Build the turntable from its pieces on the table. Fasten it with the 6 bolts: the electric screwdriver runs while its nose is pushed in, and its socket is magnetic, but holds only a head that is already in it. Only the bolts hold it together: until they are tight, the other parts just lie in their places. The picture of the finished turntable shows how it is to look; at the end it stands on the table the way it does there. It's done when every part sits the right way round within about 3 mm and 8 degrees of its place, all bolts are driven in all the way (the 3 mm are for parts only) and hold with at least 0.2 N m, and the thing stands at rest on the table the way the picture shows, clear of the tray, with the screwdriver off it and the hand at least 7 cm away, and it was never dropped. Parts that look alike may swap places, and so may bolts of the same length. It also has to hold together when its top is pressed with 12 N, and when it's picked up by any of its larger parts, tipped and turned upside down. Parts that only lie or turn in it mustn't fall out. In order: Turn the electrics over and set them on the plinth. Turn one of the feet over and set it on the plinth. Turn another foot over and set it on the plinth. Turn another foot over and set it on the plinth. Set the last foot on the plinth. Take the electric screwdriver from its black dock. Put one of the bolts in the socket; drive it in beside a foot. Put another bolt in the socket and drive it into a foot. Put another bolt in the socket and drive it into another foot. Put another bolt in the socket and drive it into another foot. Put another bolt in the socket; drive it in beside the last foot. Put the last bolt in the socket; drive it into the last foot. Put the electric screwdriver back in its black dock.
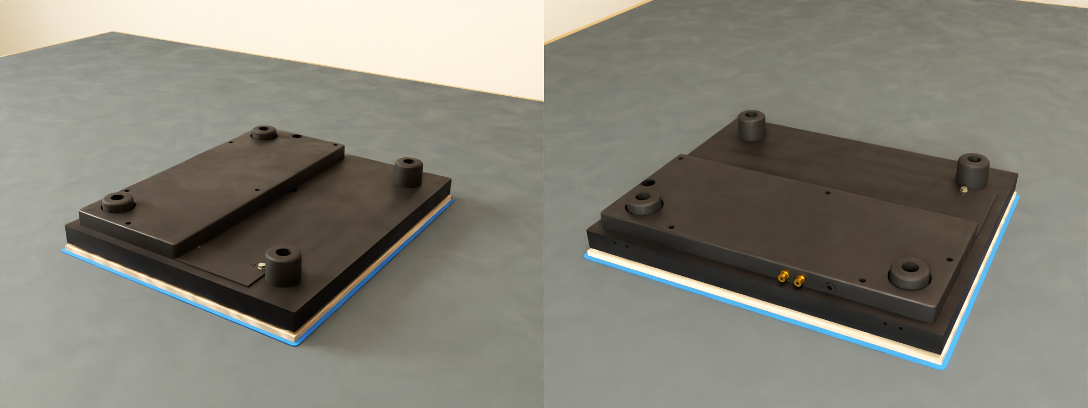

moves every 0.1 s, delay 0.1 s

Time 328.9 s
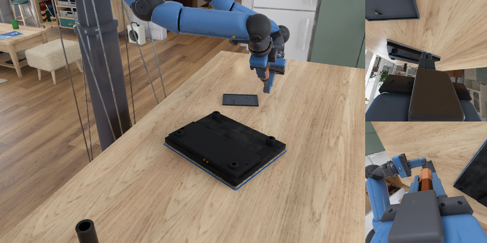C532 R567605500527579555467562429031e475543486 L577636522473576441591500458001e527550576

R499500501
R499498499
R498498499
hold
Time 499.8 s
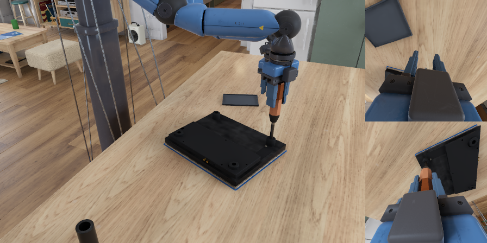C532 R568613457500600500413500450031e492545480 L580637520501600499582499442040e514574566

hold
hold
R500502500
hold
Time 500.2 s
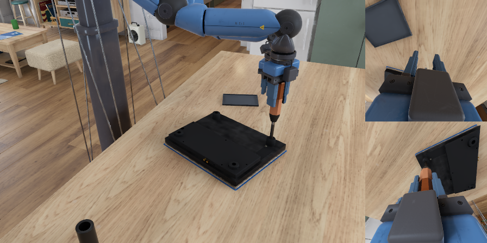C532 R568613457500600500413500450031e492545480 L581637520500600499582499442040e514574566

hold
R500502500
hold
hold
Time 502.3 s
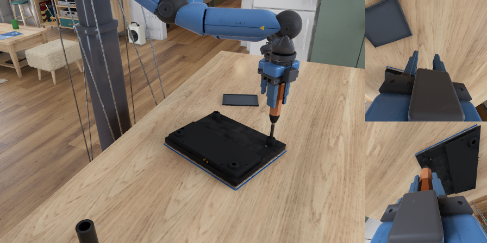C532 R568613457499600500413500450031e492544479 L581637520500600499582499442040e514574566

hold
hold
R500506500
hold
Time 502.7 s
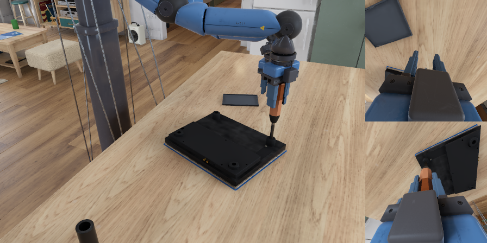C532 R568614457499600500413500450031e493544479 L580637520501600499582499442040e514574566

R499507500
hold
hold
R500506500
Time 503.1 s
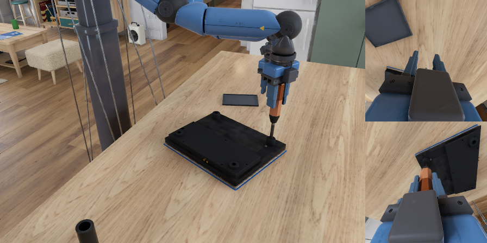C532 R568614457500600500413500450031e492544479 L580637520501600499582499442040e514574566

hold
hold
hold
hold
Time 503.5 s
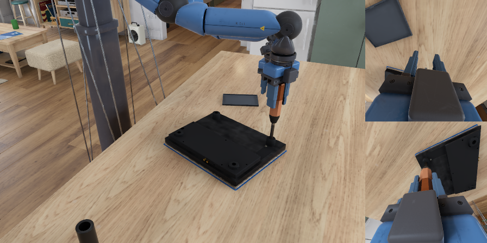C532 R568614457499600500413500450031e493544479 L581637520501600499582499442040e514574566

hold
R500506500
hold
R500507500
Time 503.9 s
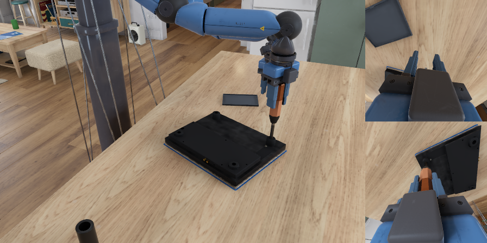C532 R568614457499600500413500450031e493544479 L580637520501600499582499442040e514574566

hold
hold
hold
hold
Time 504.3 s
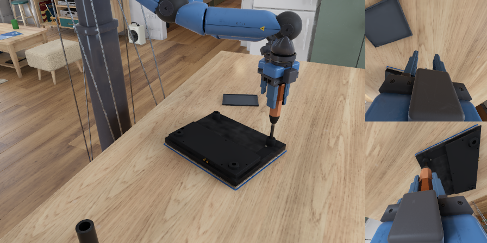C532 R568614457499600500413499450031e493544479 L580637520501600499582499442040e514574566

hold
hold
R499507500
hold
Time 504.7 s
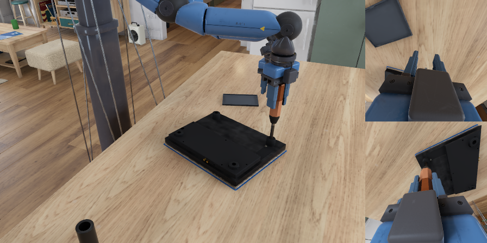C532 R568614457499600500413499450031e493544479 L580637520501600499582499442040e514574566

hold
R500507500
hold
hold
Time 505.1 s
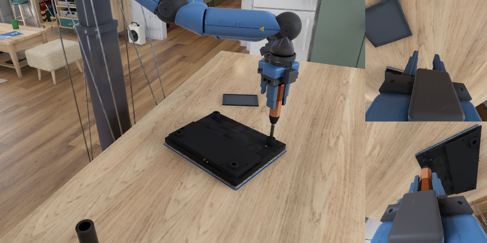C532 R568614457500600500413500450031e493544479 L580637520501600499582499442040e514574566

hold
hold
hold
hold
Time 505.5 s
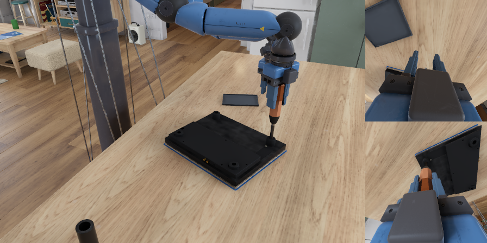C532 R568614457499600500413500450031e493544479 L580637520501600499582499442040e514574566

hold
hold
hold
hold
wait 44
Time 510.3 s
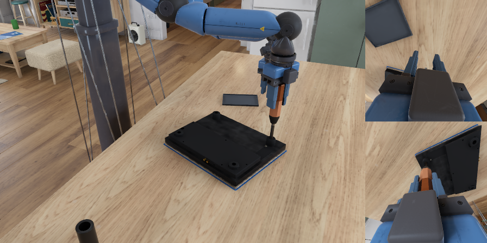C532 R568614457499600500413499450031e493544479 L580637520501600499582499442040e514574566

hold
hold
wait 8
R500505500
R500503500
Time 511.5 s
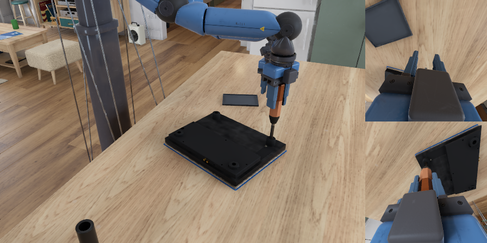C532 R568614457499600500413500450031e493544479 L580637520501600499582499442040e514574566

R500499500
R499494500
R499487499
R498479497
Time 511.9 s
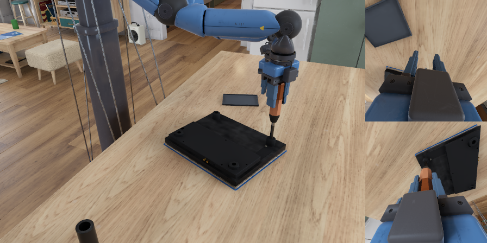C532 R568613457500600500413500450031e492545480 L581637520500600499582499442040e514574566

R495476492500498500500
R490480486499497500500
R485484479499495500500
R482488471500494500500
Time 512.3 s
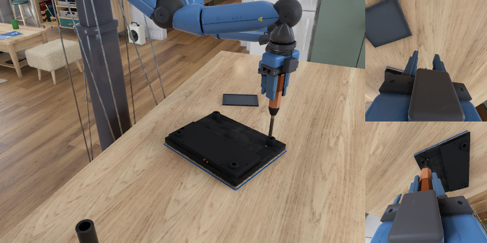C532 R565604453500600500415500447031e489547478 L581637520500600499582499442040e514574566

R478493464500493500500
R474495460500491500500
R471496459500491500500
R469495459500491500500
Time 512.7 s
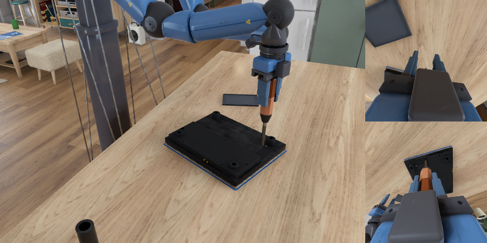C532 R554601437500600500422500437031e483552472 L581637520500600499582499442040e514574566

R467496459500491500500
R466497460500492500500
R464496462500492500500
R462496463499491501500
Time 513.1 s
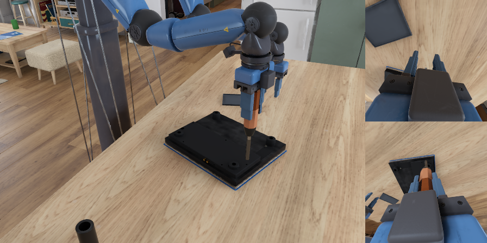C532 R540600419501600501431501427031e475555464 L581637520500600499582499442040e514574566

R461496464499492501500
R461497466500492500500
R459497467500492500500
R459497467500493500500
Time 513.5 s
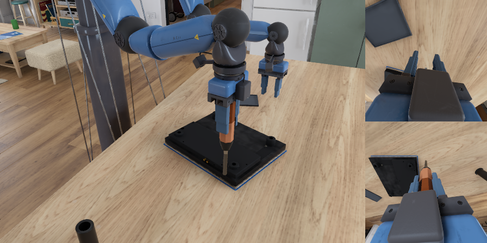C532 R522599403500600500441500419031e467558458 L581637520500600499582499442040e514574566

R460498467500493500500
R460498469500493500500
R459498472499493500500
R459497475499494500500
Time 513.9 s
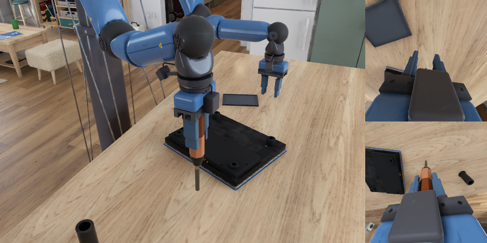C532 R504599389501600500451501413031e458559452 L581637520500600499582499442040e514574566

R457497476500494500500
R456497476500494500500
R454496477500494501500
R453494477500495501500
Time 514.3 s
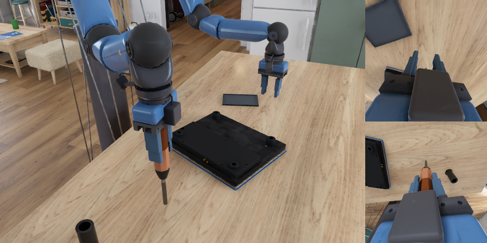C532 R485598378501600500459501409031e450560448 L581637520500600499582499442040e514574566

R452494479499495500500
R451496482499495500500
R452496484500495500500
R455495484500496500500
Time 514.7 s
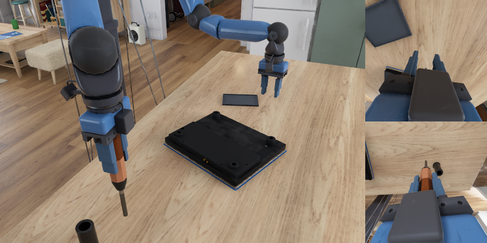C532 R463597370500600500467500406031e441560444 L581637520500600499582499442040e514574566

R462494486500497500500
R469494490500497500500
R478496494
R486498496499499501500
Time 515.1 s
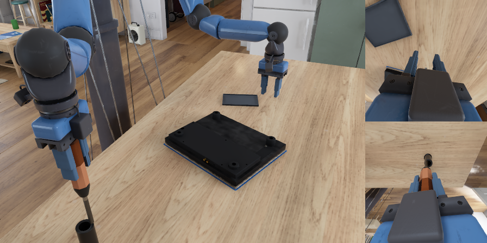C532 R447595364501600500471501404031e433558440 L581637520500600499582499442040e514574566

R493498498
R499498500500500500500
hold
hold
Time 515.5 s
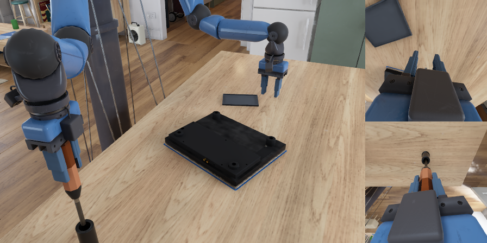C532 R445595363500600500472500404031e432558439 L581637520500600499582499442040e514574566

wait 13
R500499501
R500502501
R500507500
R500513500
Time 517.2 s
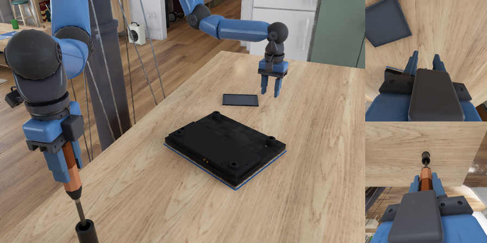C532 R445596363500600500472500404031e432558439 L581637520500600499582499442040e514574566

R500518501
R500522501
R500524501
R500524501
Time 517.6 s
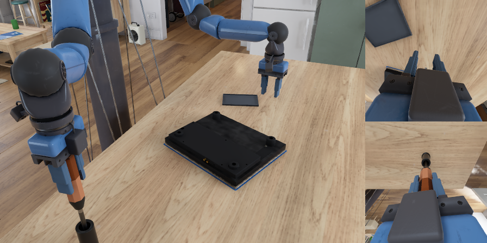C532 R445604363500600500472500404031e431559441 L581637520500600499582499442040e514574566

R500522500
R500519500
R500515501
R500511501
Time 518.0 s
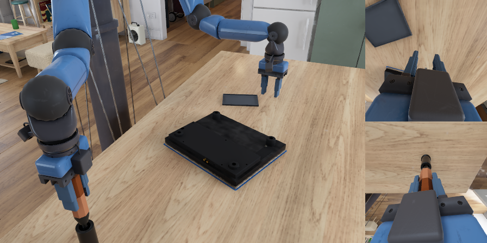C532 R445615363500600500472500404031e431560442 L581637520500600499582499442040e514574566

R500507500
R500504501
R501502501
hold
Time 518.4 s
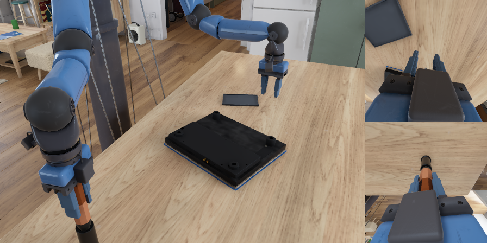C532 R445619363500600500472500404031e431560442 L581637520500600499582499442040e514574566

hold
hold
hold
hold
R501500500500500499529
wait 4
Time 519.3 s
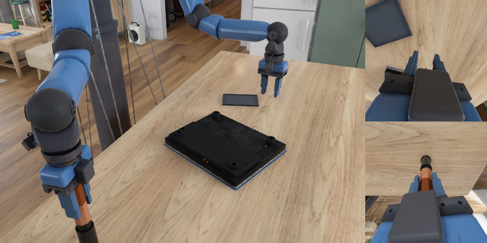C532 R445620363500600500472500404032e431560442 L581637520500600499582499442040e514574566

hold
hold
hold
hold
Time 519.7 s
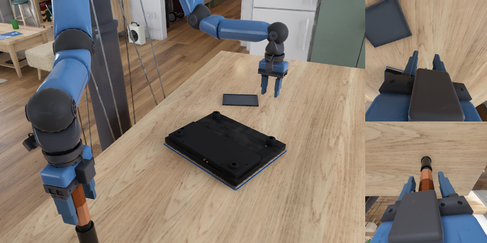C532 R446620363501600500472500404060e431560442 L581637520500600499582499442040e514574566

hold
R500498500
R500494500
R499489500
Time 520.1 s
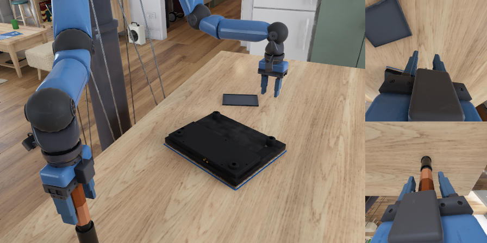C532 R445619363501600500472500404060e431560442 L581637520500600499582499442040e514574566

R499483500
R499476501
R499471500
R499470499
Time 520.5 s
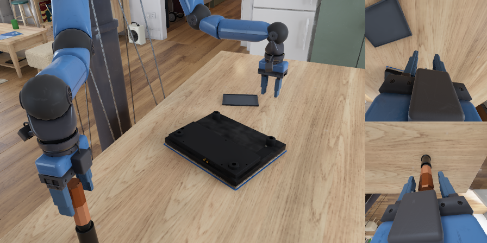C532 R445612363501600500472500404060e431560442 L581637520500600499582499442040e514574566

R499472499
R500474500
R500481501
R500488500
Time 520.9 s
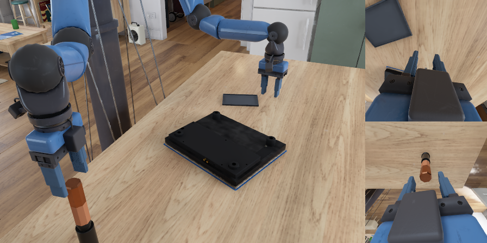C532 R445600363501600500472500404060e431559440 L581637520500600499582499442040e514574566

R500494500
hold
hold
hold
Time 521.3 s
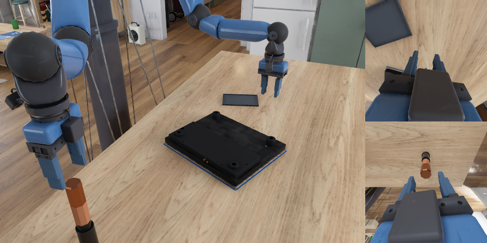C532 R445596363501600500472500404060e432558439 L581637520500600499582499442040e514574566

hold
hold
hold
hold
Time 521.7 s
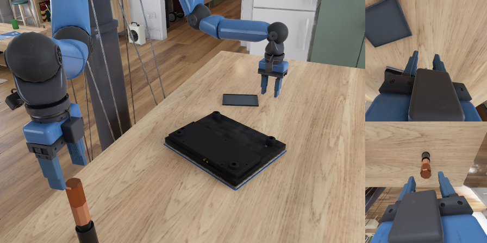C532 R445596363501600500472500404060e432558439 L581637520500600499582499442040e514574566

hold
hold
hold
hold
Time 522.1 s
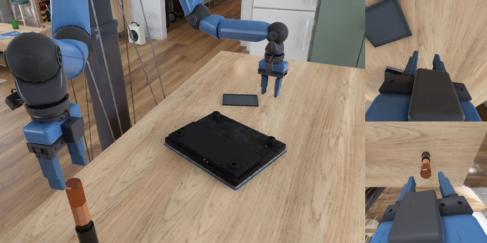C532 R445596363501600500472500404060e432558439 L581637520500600499582499442040e514574566

done
